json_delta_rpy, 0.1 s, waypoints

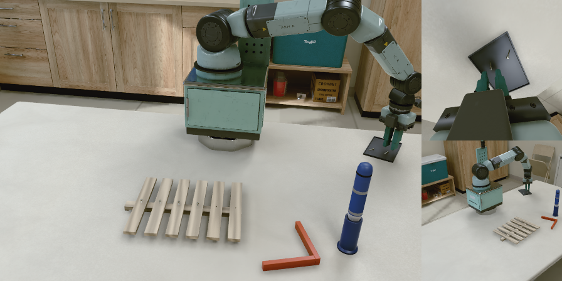R 2 555 35, 0 0 -100, -69 -72 0, 18. Camera 1276 149 682, -87 -14 -47, -16 99 1

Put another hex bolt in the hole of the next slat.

{"arm": {"position": {"x": 0.1, "y": -0.2, "z": -3.3}, "rotation": {"roll": 0.0, "pitch": 0.0, "yaw": -1.0}, "grip": 0.15}}
